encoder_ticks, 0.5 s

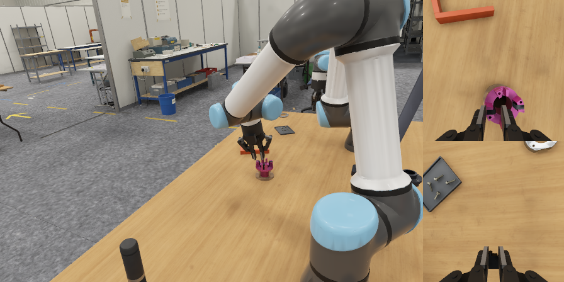R joints -70 -9 136 121 84 114, 320 -671 100, 6 12 -99, -7 -99 -13, 13. L joints 31 14 116 133 76 -47, 404 -12 99, -8 -23 -97, -97 -18 13, 22. Camera 34 938 586, 48 -79 -38, -87 -49 -8
1256,1951,3590,3428,3007,3347,13,2403,2208,3362,3559,2915,1514,22

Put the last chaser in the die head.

1344,1910,3582,3333,2921,2994,8,2403,2207,3361,3554,2914,1513,22
